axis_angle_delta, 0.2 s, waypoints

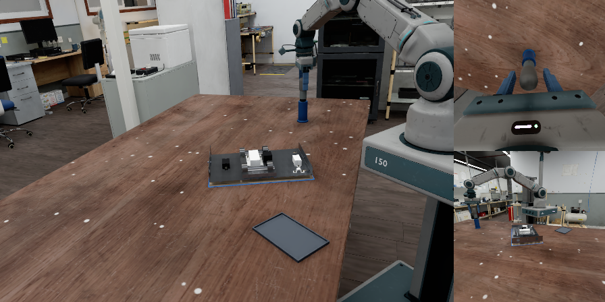R -120 -649 155, 0 0 -100, -51 -86 0, 58. Base. Camera 864 394 497, -45 -80 -40, -85 52 -7

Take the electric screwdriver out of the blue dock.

position: 0.0 0.0 -2.4; rotation: -0.96 0.24 -0.10 0.1
base: 0.0 0.0 0.0
